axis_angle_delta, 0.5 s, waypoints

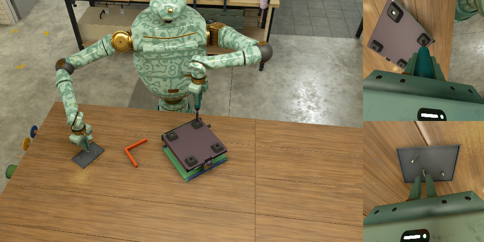R 404 -478 45, 1 0 -100, 84 -55 0, 13. L 368 109 275, 0 -1 -100, -83 56 -1, 31. Base. Camera 1527 -39 1385, -68 4 -73, 9 100 -3

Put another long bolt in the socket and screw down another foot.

right position: 0.0 0.0 0.0
left position: 0.0 0.0 -0.5; rotation: 0.32 0.91 0.26 0.1; gripper: 2.1
